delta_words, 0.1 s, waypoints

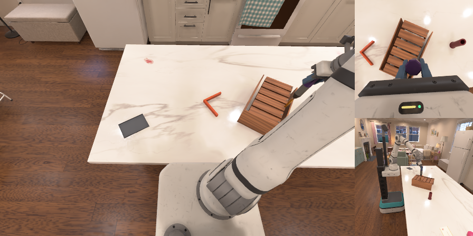R 553 460 470, 4 92 39, 100 0 -10, 30. Base. Head 0 58. Camera 759, 0 85 53, 100 0 0

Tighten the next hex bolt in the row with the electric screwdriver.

R down 1 tipaway 0 close 30 B500500500
